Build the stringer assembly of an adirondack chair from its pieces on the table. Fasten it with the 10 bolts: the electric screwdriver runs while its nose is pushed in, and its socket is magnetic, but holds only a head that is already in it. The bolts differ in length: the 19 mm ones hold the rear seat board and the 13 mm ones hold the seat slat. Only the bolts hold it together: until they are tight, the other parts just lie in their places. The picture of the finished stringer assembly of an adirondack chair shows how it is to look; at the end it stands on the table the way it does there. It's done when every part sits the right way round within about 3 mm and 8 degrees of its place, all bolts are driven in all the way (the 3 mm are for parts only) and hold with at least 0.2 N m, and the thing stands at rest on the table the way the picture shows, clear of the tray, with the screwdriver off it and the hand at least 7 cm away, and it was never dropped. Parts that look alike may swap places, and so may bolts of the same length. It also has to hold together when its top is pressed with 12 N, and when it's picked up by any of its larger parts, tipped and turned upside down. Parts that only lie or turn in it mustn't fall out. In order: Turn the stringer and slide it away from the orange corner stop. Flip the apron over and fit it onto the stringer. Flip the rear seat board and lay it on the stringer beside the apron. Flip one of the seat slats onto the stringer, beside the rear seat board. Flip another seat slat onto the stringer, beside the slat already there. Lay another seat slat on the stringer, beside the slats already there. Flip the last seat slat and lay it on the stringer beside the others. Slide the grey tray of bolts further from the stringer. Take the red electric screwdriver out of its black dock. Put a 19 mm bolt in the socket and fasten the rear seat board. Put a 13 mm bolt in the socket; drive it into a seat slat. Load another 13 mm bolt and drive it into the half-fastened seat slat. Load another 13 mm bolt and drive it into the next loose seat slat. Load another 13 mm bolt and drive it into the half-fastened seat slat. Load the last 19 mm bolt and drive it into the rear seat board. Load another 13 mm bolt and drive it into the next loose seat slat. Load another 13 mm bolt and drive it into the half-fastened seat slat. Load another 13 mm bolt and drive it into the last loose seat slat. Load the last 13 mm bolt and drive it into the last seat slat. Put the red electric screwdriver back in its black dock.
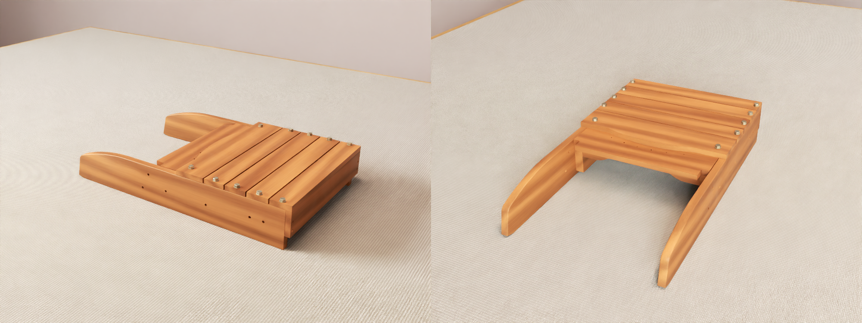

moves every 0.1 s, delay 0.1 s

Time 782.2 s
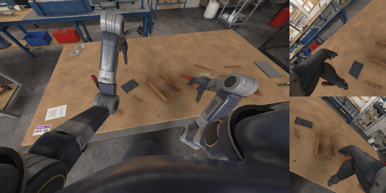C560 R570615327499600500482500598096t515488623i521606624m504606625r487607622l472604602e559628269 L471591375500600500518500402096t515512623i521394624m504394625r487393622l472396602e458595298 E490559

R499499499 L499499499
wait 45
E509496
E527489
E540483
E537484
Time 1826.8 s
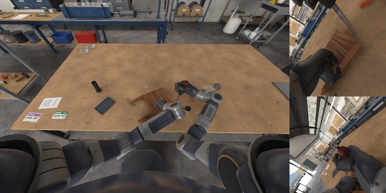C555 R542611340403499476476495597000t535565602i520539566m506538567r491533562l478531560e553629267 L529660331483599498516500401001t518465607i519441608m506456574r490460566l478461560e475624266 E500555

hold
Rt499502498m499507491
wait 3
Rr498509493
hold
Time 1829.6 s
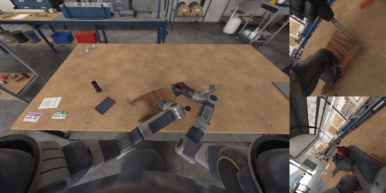C555 R538614339403499476476495597000t535565602i520539566m506538567r491533562l478531560e551630263 L529660331483599498516500401001t518465607i519441608m506456574r490460566l478461560e475624266 E500555

Rr498508493
Rl500510489
Rm499506491
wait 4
Rr499509493
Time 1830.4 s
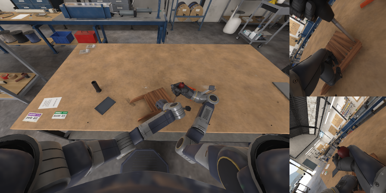C555 R538614339403499476476495597000t535565602i520539566m505538567r490533563l478532560e551630263 L529660331483599498516500401001t518465607i519441608m506456574r490460566l478461560e475624266 E500555

hold
hold
Rr500508492
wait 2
R499499500
R499500500m500507491
hold
R499501499
R499501499
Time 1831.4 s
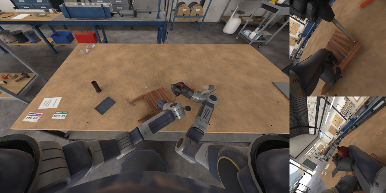C555 R538614340403499476476495597000t535565602i520539566m505538567r491533562l478532560e551630263 L529660331483599498516500401001t518465607i519441608m506456574r490460566l478461560e475624266 E500555

R499501498i501507491r499508493
hold
R499500499t499502498
hold
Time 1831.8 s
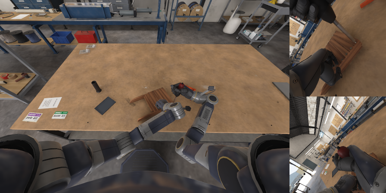C555 R538615340403499476476495597000t535565602i520539566m505538567r491533563l478532560e551630263 L529660331483599498516500401001t518465607i519441608m506456574r490460566l478461560e475624266 E500555

Rm501506491
Rl499510489
Rt499502500
Rr498508493
R499500499
Rt499502499
R499501499m500506491
hold
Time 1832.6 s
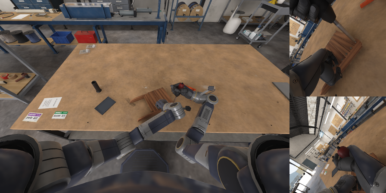C555 R538615340403500476476495597000t535565602i520539566m506538567r490533563l478532560e552630263 L529660331483599498516500401001t518465607i519441608m506456574r490460566l478461560e475624266 E500555

R499501499m499506491
Rr499508492
hold
R499500499500500500500t499502498
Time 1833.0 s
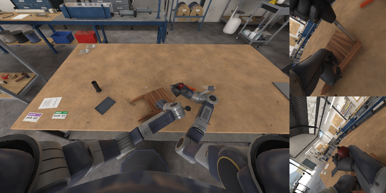C555 R538616340403500476476495597000t535565602i520539567m505538567r490533563l478532560e552630263 L529660331483599498516500401001t518465607i519441608m506456574r490460566l478461560e475624266 E500555

hold
R499500499
R499498499
R499497499r500509493
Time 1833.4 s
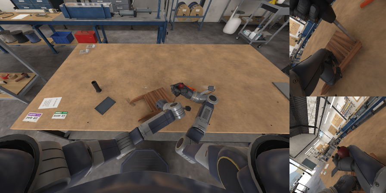C555 R538616340403500476476495597000t534566602i520539566m505538567r490533562l478532560e552630263 L529660331483599498516500401001t518465607i519441608m506456574r490460566l478461560e475624266 E500555

R499496499l500510488
hold
hold
hold
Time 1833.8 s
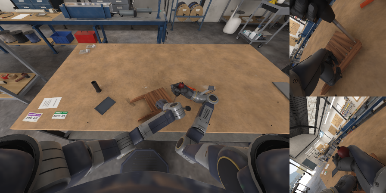C555 R537615340403500476476495597000t534566601i520539566m505538567r491533563l478532560e551630263 L529660331483599498516500401001t518465607i519441608m506456574r490460566l478461560e475624266 E500555

Rr499508492l499510488
Re505501498
hold
Rt499501499
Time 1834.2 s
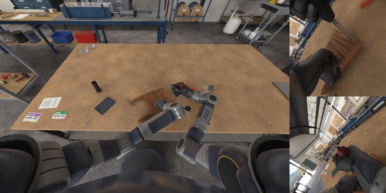C555 R538615340403499476476495597000t534566601i520539566m505538567r491533562l478532560e552631263 L529660331483599498516500401001t518465607i519441608m506456574r490460566l478461560e475624266 E500555

Ri500507490
Rm500507491
hold
Ri501507490
hold
Rr498508493
hold
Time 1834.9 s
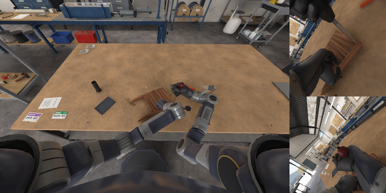C555 R537615340403499476476495597000t534565601i520539566m505538567r490533562l478532560e553631263 L529660331483599498516500401001t518465607i519441608m506456574r490460566l478461560e475624266 E500555

R499499500t499502500
R499500500m501507491
R499501499
R499502499
Rr500508492
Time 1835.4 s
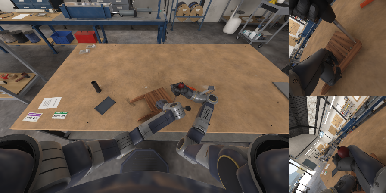C555 R538615340403499476476495597000t534565603i520539566m506538567r490533563l478532560e553631263 L529660331483599498516500401001t518465607i519441608m506456574r490460566l478461560e475624266 E500555

R499500499
Rt500502498l500510488
Rm500506491
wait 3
R499500498i501507490m499507491
R499501498r499509493
R499501499
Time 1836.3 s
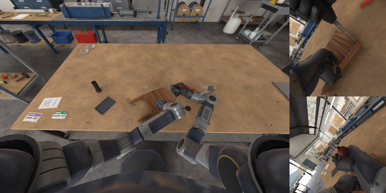C555 R538616340403499476476495597000t535565602i520539566m506538567r491533562l478532560e553631263 L529660331483599498516500401001t518465607i519441608m506456574r490460566l478461560e475624266 E500555

R499502499
R499503499
R499502499
R499502499t499502498
